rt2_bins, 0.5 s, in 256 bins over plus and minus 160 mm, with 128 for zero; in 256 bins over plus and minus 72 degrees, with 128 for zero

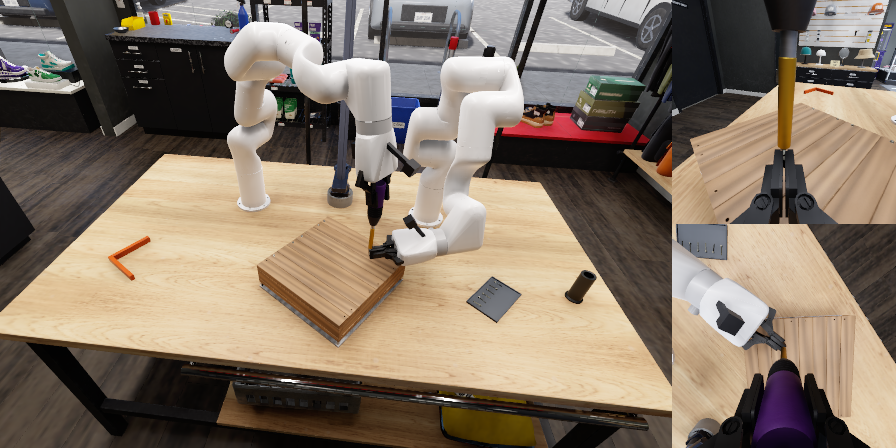R 451 122 349, 12 15 -98, 80 -60 1, 36. L 444 142 157, 25 -96 -10, -97 -25 4, 2. Camera 1147 87 807, -78 -7 -63, -11 99 3

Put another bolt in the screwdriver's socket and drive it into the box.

0 128 129 128 128 128 126 255 128 128 128 128 126 128 255
